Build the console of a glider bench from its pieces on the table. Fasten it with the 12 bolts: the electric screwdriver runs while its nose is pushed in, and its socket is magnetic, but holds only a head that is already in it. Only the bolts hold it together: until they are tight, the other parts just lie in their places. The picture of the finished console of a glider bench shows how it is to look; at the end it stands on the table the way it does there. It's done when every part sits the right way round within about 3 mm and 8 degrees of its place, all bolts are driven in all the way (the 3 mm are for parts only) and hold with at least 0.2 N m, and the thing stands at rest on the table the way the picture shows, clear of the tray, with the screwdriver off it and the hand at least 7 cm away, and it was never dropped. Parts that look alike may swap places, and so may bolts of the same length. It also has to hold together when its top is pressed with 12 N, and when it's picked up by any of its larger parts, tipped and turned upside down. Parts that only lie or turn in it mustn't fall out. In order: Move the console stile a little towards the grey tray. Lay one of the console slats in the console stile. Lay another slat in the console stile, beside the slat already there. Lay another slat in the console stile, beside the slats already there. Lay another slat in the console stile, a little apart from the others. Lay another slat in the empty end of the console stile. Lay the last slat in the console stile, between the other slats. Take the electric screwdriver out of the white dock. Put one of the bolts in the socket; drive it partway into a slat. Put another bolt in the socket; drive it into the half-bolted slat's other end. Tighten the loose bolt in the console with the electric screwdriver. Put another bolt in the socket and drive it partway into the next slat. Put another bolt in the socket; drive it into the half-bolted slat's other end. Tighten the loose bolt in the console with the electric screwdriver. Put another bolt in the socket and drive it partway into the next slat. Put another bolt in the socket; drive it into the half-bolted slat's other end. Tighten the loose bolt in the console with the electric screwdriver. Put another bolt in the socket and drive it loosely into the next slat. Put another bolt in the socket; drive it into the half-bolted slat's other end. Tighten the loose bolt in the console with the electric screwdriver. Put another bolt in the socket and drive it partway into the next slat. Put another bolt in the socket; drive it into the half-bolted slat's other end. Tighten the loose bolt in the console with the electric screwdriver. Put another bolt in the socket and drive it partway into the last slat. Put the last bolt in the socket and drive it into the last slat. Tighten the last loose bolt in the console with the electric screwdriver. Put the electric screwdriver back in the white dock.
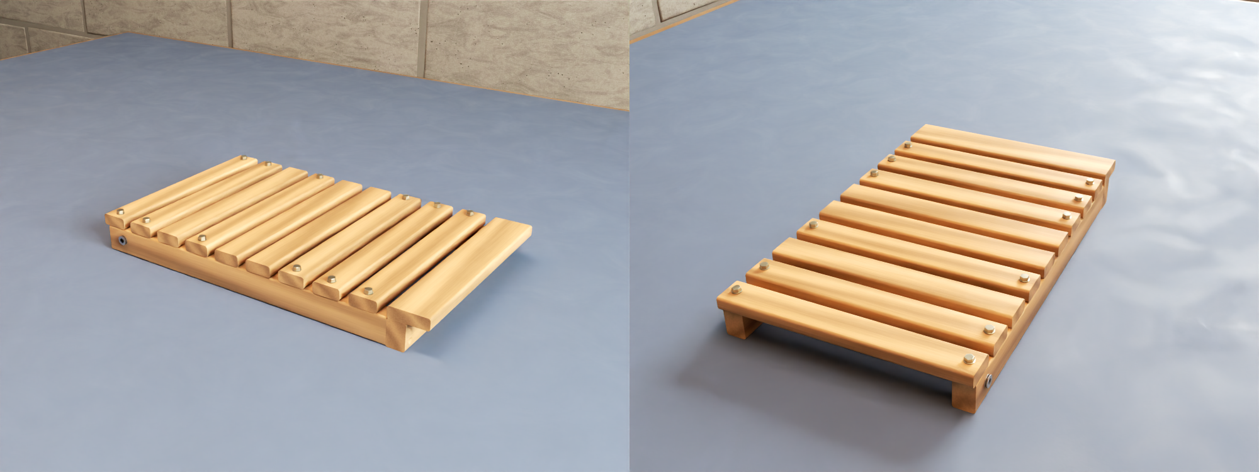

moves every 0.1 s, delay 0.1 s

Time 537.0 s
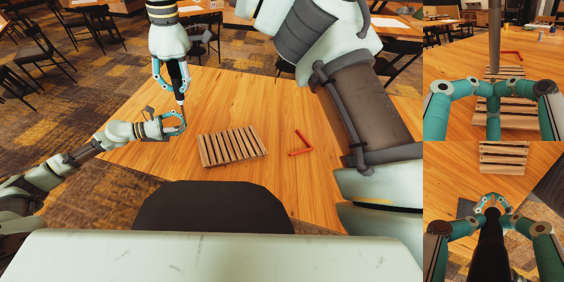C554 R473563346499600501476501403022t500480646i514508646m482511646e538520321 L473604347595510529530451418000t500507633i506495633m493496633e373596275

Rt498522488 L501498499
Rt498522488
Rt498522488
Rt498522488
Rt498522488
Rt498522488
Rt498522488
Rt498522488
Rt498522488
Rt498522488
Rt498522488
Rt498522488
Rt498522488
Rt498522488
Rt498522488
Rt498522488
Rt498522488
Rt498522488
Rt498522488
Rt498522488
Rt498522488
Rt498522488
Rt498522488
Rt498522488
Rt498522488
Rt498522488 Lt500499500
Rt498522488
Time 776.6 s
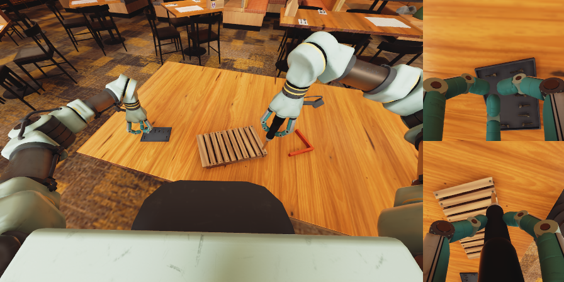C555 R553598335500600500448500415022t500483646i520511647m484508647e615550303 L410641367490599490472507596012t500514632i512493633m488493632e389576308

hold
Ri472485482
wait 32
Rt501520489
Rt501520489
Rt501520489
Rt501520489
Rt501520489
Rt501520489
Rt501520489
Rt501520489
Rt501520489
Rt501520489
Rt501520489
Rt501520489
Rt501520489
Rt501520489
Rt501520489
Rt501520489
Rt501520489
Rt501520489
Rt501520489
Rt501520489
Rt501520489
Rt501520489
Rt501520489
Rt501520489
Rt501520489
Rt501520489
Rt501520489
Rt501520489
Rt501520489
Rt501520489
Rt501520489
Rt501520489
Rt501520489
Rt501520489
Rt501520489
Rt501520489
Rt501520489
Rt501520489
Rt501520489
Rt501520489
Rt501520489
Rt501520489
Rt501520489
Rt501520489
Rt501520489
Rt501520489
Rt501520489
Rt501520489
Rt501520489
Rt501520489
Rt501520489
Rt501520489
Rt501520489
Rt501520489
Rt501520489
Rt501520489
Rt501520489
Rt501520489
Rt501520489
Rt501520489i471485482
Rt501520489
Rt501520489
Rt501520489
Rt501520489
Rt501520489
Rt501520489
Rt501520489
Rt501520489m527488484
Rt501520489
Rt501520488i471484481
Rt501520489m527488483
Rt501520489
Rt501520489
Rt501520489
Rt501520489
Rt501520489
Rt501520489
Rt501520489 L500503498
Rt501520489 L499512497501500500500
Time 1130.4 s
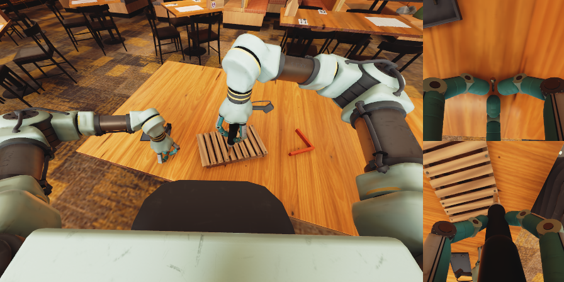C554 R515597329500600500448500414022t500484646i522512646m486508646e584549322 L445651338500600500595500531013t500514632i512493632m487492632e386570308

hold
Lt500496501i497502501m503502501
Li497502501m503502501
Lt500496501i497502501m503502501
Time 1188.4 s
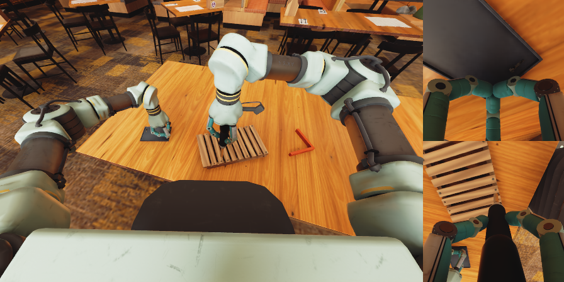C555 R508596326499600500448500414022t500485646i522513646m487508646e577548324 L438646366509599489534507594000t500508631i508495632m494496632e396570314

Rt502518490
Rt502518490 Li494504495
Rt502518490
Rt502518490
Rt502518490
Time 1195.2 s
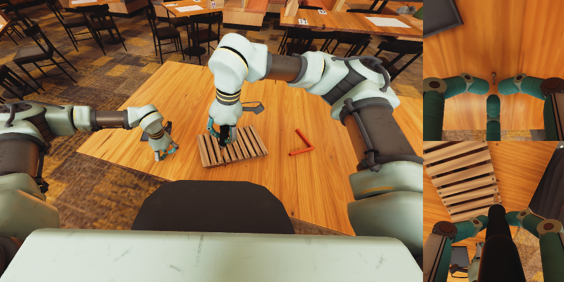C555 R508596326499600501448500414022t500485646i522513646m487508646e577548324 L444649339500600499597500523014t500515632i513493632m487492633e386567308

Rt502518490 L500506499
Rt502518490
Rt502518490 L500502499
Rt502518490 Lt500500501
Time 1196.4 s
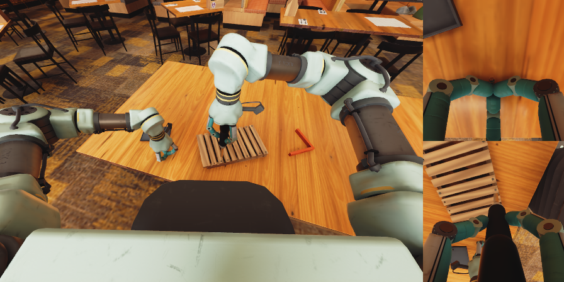C554 R508596327499600501448500414022t500485646i522513646m487508646e577548325 L444651339500600500597500523000t500507633i507495633m493496633e386567308

Rt502518490 Lt500498497i496503496m504503496
Rt502518490
Rt502518490 L500495498t500497499i496503498
Rt502518490 L500485499m505503498
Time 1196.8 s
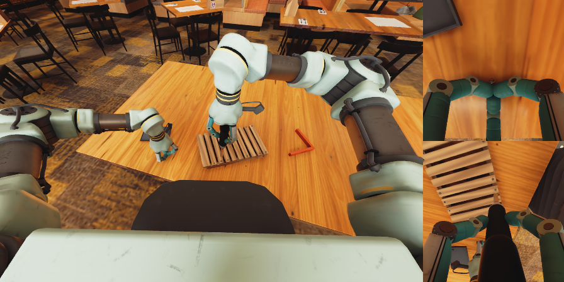C554 R508596327499600501448500414022t500485646i522513646m487508646e577548324 L444651339500600500597500523000t500508632i507496632m493496632e386567308

Rt502518490 L500476499
Rt502518490 L500472499t500497498
Rt502518490 L501477498t500496498i496503497
Rt502518490 L500486499
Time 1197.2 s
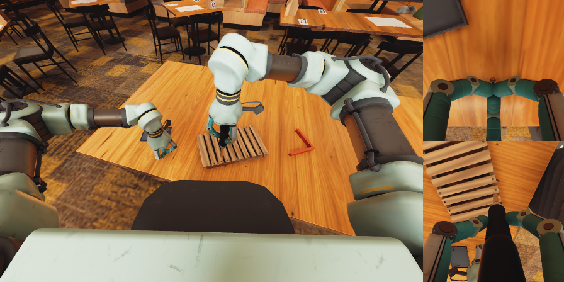C555 R508596326499600501448500414022t500485646i522513646m487508646e577548324 L444644339500600500597500523000t500508633i507496633m493496633e385563308

Rt502518490
Rt502518490
Rt502518490
Rt502518490
Rt502518490
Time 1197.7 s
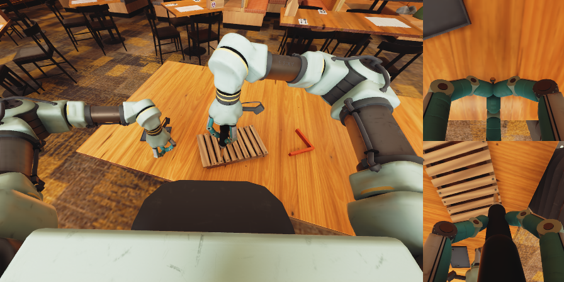C555 R508596326499600501448500414022t500485646i522513646m487508646e577548324 L444643339500600499597500523000t500507633i507496633m493496633e385562308

Rt502518490 Li495504496
Rt502518490
Rt502518490
Rt502518490
Rt502518490m522492487 Lm506503496
Rt502518490
Rt502518490
Rt502518490
Rt502518490
Rt502518490
Rt502518490
Rt502518490
Rt502518490
Rt502518490
Rt502518490
Rt502518490
Rt502518490
Rt502518490
Rt502518490
R501493499t502518490 L501493499
R500481499t502518490 L502479499
R499465500t502518490 L504465499503503498500
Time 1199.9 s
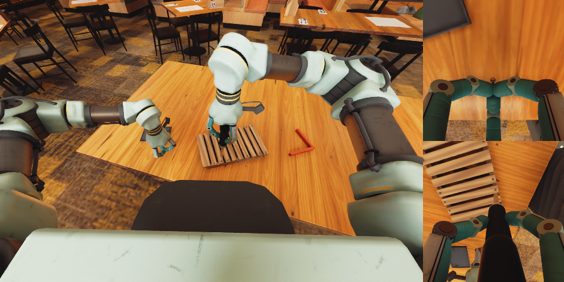C555 R508594327499600500448500414022t500485646i522513646m487509646e577547324 L444641339500600499597500523000t500507633i507496633m493496633e384561308

R497447501t502518490 L509460499512513491500
R493437504500501500500t502518490 L513462498520524484500
R483436509500504500500t502518490e478457497 L517466500528534478500
R472443516500508500500t502518490m522491487 L519468502532539475500
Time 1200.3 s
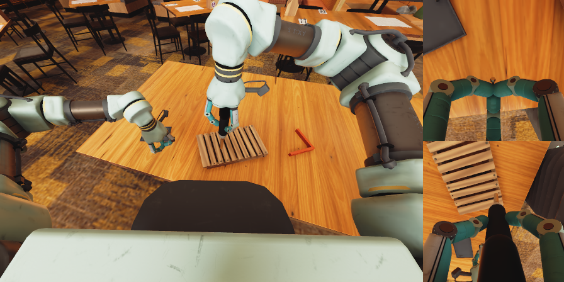C554 R504574329499600501446500416022t500485646i522513646m487509646e573533323 L449627340520596519598481493000t500507633i507496633m493496633e376557300

R460454521500512500500t502518490i472485483 L520469503534541474500
R455464525500515499500t502518490 L520470502533539473500
R455472525501515499500t502518490 L518471502528530471500
R459476524501514500500t502518490 L516473502523521468500
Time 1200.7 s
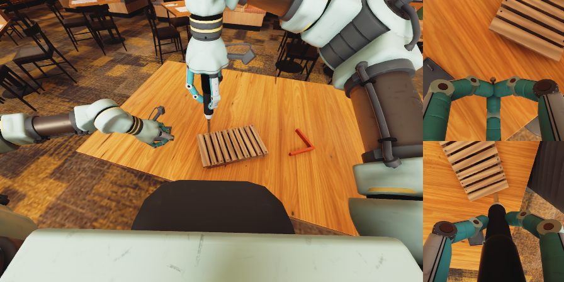C554 R491563336500600500435500424022t500485646i522513646m487509646e558523323 L456618341555577533579465449000t500507633i507496633m493496633e365561284

R464478522501512501500t502518490 L515475504518514468500e488521471
R469481519501511501500t502518490i472484483 L513477505515510470500i495503496e494529478
R472483517501509500500t502518490 L513480506513508472500
R474485516501509500500t502518490 L513481506512508473500e505547487
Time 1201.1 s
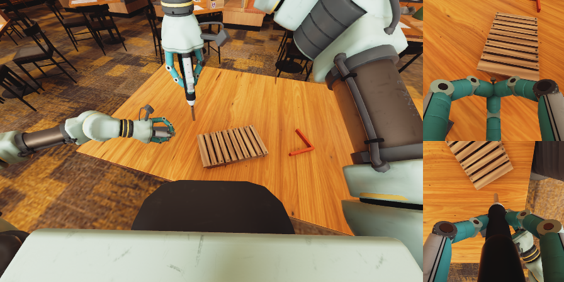C554 R480557344500600500425500433021t500485646i522513646m487509646e543518321 L461610342582547534555453431000t500507633i507496633m493496633e362569276

R478486513501508500500t502518490 L517481507513509472500
R481488510501506500500t502518490 L520481507513509471500
R488497506501504500500t502518490 L526485507511507477500
R494508503t502518490 L529491507507504486500
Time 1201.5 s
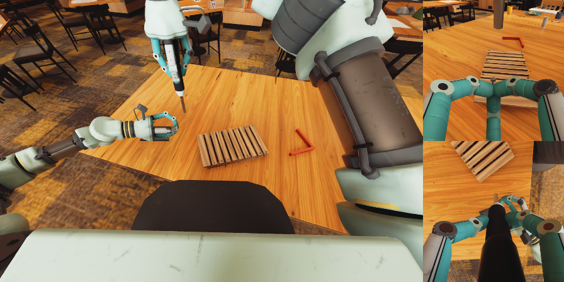C554 R473554348501600501421501439021t500485646i522513646m487509646e533515317 L468603345594515529533449420000t500507633i507496633m493496633e367587274

R499516500t502518490 L525496505
R501519499t502518490 L516498502501500498500
R502514498500500501500t502518490
Rt502518490
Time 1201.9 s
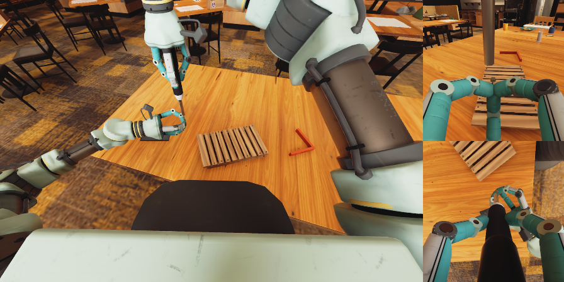C555 R472560349501600501420501440021t500485646i522513646m487509646e533519319 L473603346595510528529450419000t500507633i507496633m493496633e371592276

Rt502518490 L501499498
R501498498t502518490
Rt502518490
Rt502518490
Rt502518490
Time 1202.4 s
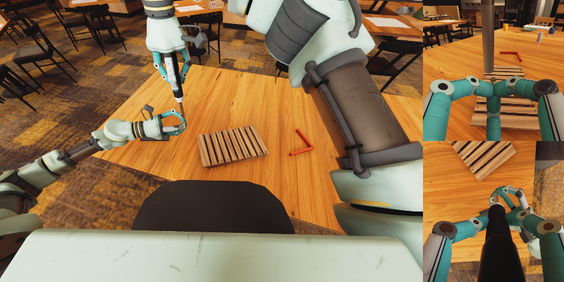C554 R472561348500600501420501440021t500485646i522513646m487509646e534520320 L473603346595509528529450419000t500507633i507496633m493496633e371592276

Rt502518490
Rt502518490
Rt502518490
Rt502518490m522492487
Rt502517490
Rt502517490
Rt502517490
Rt502517491
Rt502517491
Rt502517491
Rt502517491
Rt502517491
Rt502517491
Rt502517491
R502498498500501500500t502517491
R502498498500505500500t502517491
R502498499500508500500t502517491
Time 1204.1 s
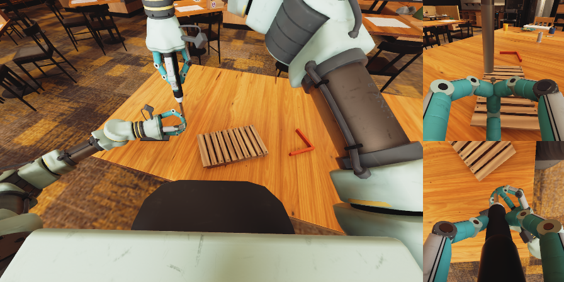C554 R472561348500600501419501441022t500485646i522513646m487509646e534520320 L473603346595509528529450419000t500507633i507496633m493496633e371592276

R502498499500507500500t502517491
Rt502517491
Rt502517491
Rt502517491
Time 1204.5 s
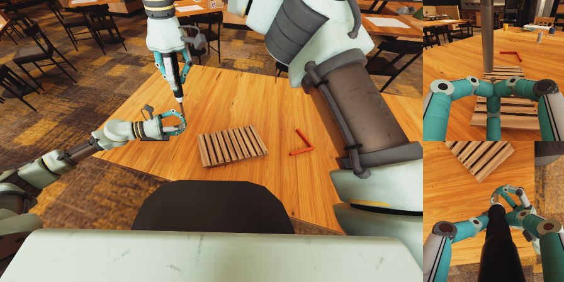C554 R472561349500600501416501446022t500485646i522513646m487509646e534520320 L473603346595509528529450419000t500507633i507496633m493496633e371592276

Rt502517491
Rt502517491
Rt502517491
Rt502517491
Rt502517491
Rt502517491
Rt502517491
Rt502517491
Rt502517491
Rt502517491
Rt502517491
Rt502517491
Rt502517491
Rt502517491
Rt502517491
Rt502517491
Rt502517491
Rt502517491
Rt502517491
Rt502517491
Rt502517491
Rt502517491
Rt502517491
Rt502517491
Rt502517491
Rt502517491
Rt502517491
Rt502517491
Rt502517491
Rt502517491 L501498499
Rt502517491 L500497500
Rt502517491 L499495501
Rt502517491 L499493502
Rt502517491m523492486 L499492502
Rt502517491 L499493501
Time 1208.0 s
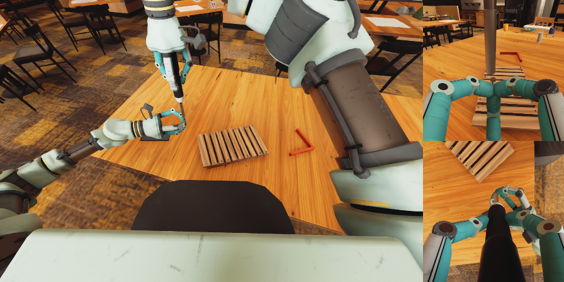C554 R472561349500600501416501446022t500485646i522513646m487509646e534520320 L473601347595509528529450419000t500507633i507496633m493496633e371592277

Rt502517491
Rt502517491
Rt502517491
Rt502517491
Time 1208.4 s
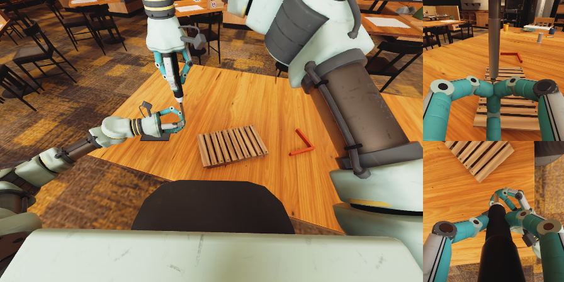C554 R472561349500600501416501446021t500485646i522513646m487509646e534520320 L472600347595509528529450419000t500507633i507496633m493496633e371591277

Rt502517491
Rt502517491
Rt502517491
Rt502517491
Rt502517491
Rt502517491
Rt502517491
Rt502517491
Rt502517491
Rt502517491
Rt502517491
Rt502517491
Rt502517491m523491486
Rt502517491 L502498499
Rt502517491
Rt502517491
Rt502517491 L501497498
Rt502517491 L501496498
Rt502517491
Rt502517491 L501496499
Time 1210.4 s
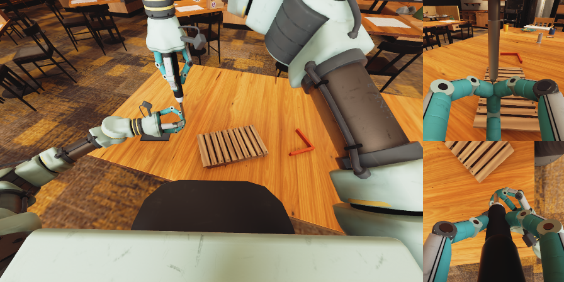C554 R472561349500600501416501446021t500485646i522513646m487509646e534520320 L473600347595509528529450419000t500507633i507496633m493496633e370591277

Rt502517491 L501496499
Rt502517491 L501495499
Rt502517491
Rt502517491
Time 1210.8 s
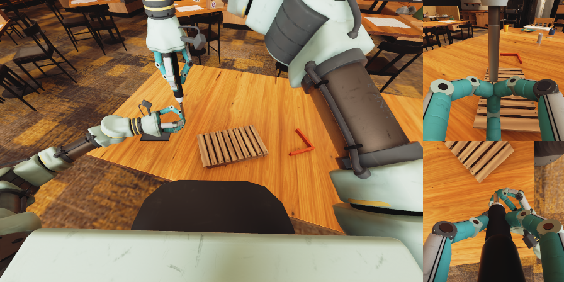C554 R472561349500600501416501446021t500485646i522513646m487509646e534520320 L473599347595510528529450419000t500507633i506496633m493496633e370590277

Rt502517491 L501497499
Rt502517491
Rt502517491
Rt502517491
Rt502517491
Rt502517491
Rt502517491
Rt502517491
Rt502517491
Rt502517491
Rt502517491
Rt502517491
Rt502517491
Rt502517491 L501499499
Rt502517491 L501500499i496503497
Rt502517491 L502502499t500497498i497503497m505503497
Rt502517491 L502503499m504502497
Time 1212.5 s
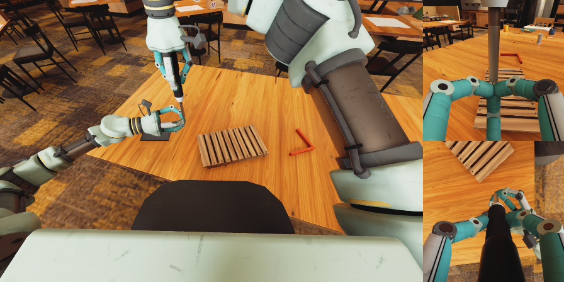C554 R472561349500600501416501446021t500485646i522513646m487509646e534520320 L473599348595509528529450419000t500507633i507496633m493496633e370590277

Rt502517491 L502505499i497502498m504502498
Rt502517491 L501506499t500498499i498502498
Rt502517491 L501507499m503502498
Rt502517491 L501506499
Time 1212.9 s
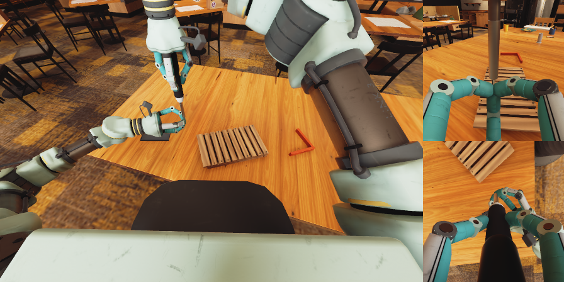C554 R472561349500600501416501446021t500485646i522513646m487509646e534520320 L473601348595509528529450419000t500507633i507496633m493496633e371592277

Rt502517491 L502504499
Rt502517491 L502502499
Rt502517491 L501498499i498501499
Rt502517491
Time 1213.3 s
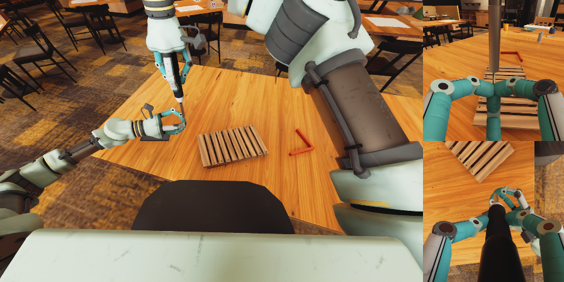C554 R472561349500600501416501446021t500485646i522513646m487509646e534520320 L473603348595509528529450419000t500507633i507497632m493496633e371593277

Rt502517491
Rt502517491
Rt502517491
Rt502517491
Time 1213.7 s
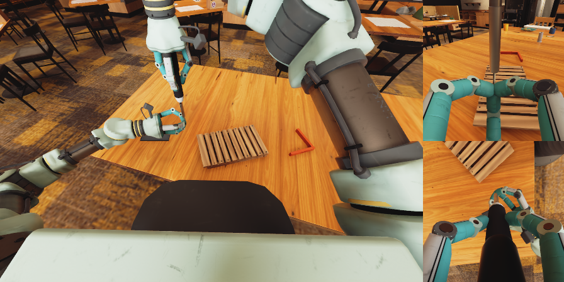C554 R472561349500600501416501446021t500485646i522513646m487509646e534520320 L473603348595509528529450419000t500507633i506497632m493496633e371593277

Rt502517491
Rt502517491
Rt502517491
Rt502517491
Rt502517491
Rt502517491
Rt502517491
Rt502517491
Rt502517491
Rt502517491
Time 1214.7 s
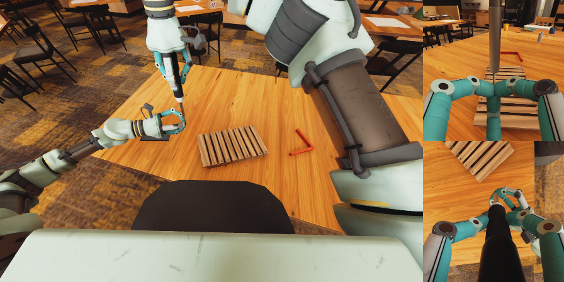C554 R472561349500600501416501446021t500485646i522513646m487509646e534520320 L473603348595509528529450419000t500507633i506497632m493496633e371593277

Rt502517491
Rt502517491
Rt502517491
Rt502517491
Rt502517491
Rt502517491
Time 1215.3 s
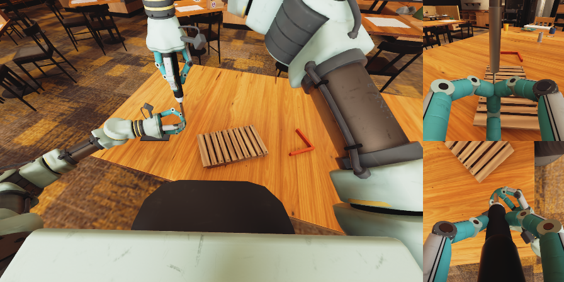C554 R472561349500600501416501446021t500485646i522513646m487509646e534520320 L473603348595509528529450419000t500507633i506497632m493496633e371593277

Rt502517491
Rt502517491
Rt502517491
Rt502517491
Rt502517491
Rt502517491
Rt502517491
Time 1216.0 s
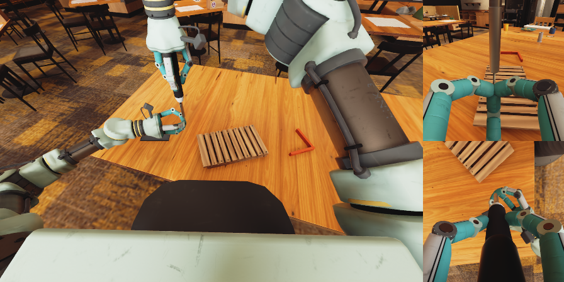C554 R472561349500600501416501446021t500485646i522513646m487509646e534520320 L473603348595509528529450419000t500507633i506497632m493496633e371593277

Rt502517491
Rt502517491
Rt502517491
Rt502517491
Rt502517491
Rt502517491
Rt502517491
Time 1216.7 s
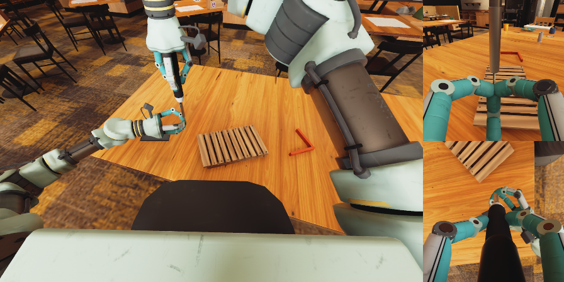C554 R472561349500600501416501446021t500485646i522513646m487509646e534520320 L473603348595509528529450419000t500507633i506497632m493496633e371593277

Rt502517491
Rt502517491
Rt502517491
Rt502517491
Rt502517491
Rt502517491
Rt502517491
Rt502517491
Rt502517491
Rt502517491
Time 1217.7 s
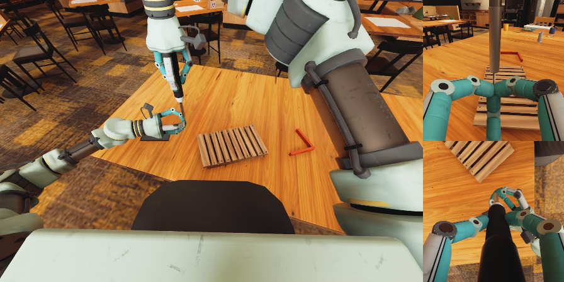C554 R472561349500600501416501446021t500485646i522513646m487509646e534520320 L473603348595509528529450419000t500507633i506497632m493496633e371593277

Rt502517491
Rt502517491
Rt502517491
Rt502517491
Rt502517491
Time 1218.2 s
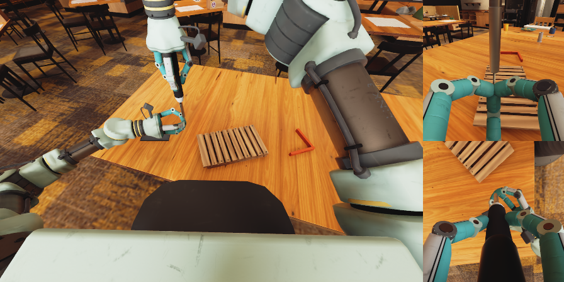C554 R472561349500600501416501446021t500485646i522513646m487509646e534520320 L473603348595509528529450419000t500507633i506497632m493496633e371593277

Rt502517491
Rt502517491
Rt502517491
Rt502517491
Rt502517491
Rt502517491
Rt502517491
Rt502517491
Rt502517491
Rt502517491
Rt502517491m523490485
Rt502517491
Rt502517491
Rt502517491
Rt502517491
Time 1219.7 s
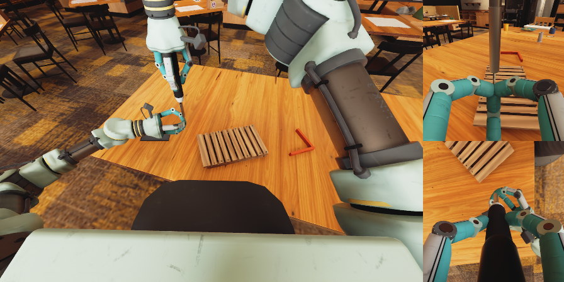C554 R472561349500600501416501446021t500485646i522513646m487508646e534520320 L473603348595509528529450419000t500507633i506497632m493496633e371593277

Rt502517491
Rt502517491
Rt502517491
Rt502517491
Rt502517491
Rt502517491
Rt502517491
Rt502517491
Rt502517491
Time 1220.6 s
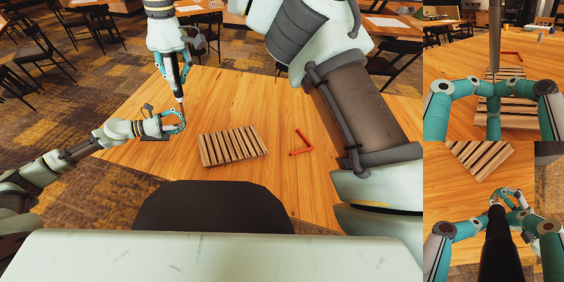C554 R472561349500600501416501446021t500485646i522513646m487508646e534520320 L473603348595509528529450419000t500507633i506497632m493496633e371593277

Rt502517491
Rt502517491
Rt502517491
Rt502517491
Rt502517491
Rt502517491
Rt502517491
Rt502517491
Rt502517491
Rt502517491
Rt502517491
Rt502517491
Rt502517491m523491485
Rt502517491
Rt502517491
Rt502517491
Rt502517491
Rt502517491
Rt502517491
Rt502517491
Rt502517491
Rt502517491
Rt502517491
R503498499500499500500t502517491 L499499498
R509499504500496500500t502517491 L491503496t500500499i500500499m501500498
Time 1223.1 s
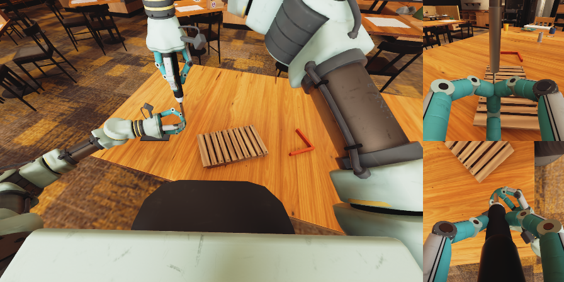C554 R472561349500600501416501446021t500485646i522513646m487509646e534520320 L472603348595509528529450419000t500507633i506497632m493496633e371593277

R518501511500492500500t502517491 L481508494499499502500t500504499i503498500m498498499
R527507517500487500500t502517491 L474513500495497511500t500506500i505497501m495497500
R533514520500484501500t502517491 L472516508491493521500i505497500
R536519521500482501500t502517491 L474516516488491529500t500503500i503498500
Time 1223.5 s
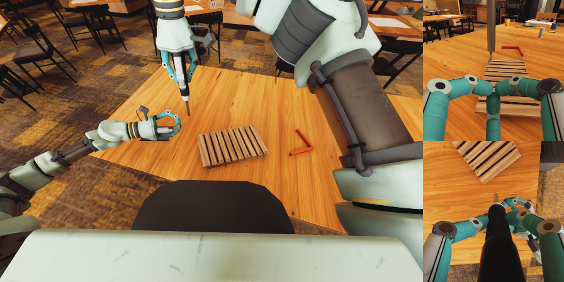C554 R479563354500600501423501436021t500485646i522513646m487508646e540521322 L466607348593520530537450422009t500513633i511494633m489494633e368587275

R536521522500483500500t502517491 L477517520486489532500
R535521522500484500500t502517491 L479516522486489532500
R533523521501484500500t502517491 L479517523485487532500
R532528521501483500500t502517491 L478520525483484532500
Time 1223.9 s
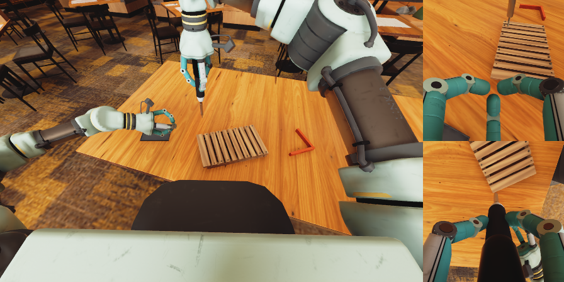C555 R490571361500600501437500422021t500485646i522513646m487508646e549526324 L457615355575556534562456435011t500514632i512493632m488493633e366569283

R528534520501485500500t502517491 L478521524480478529500
R521539514500490500500t502517491 L480520522478470521500
R513541507t502517491 L482520519477463513500
R507543501t502517491 L485521516477459508500
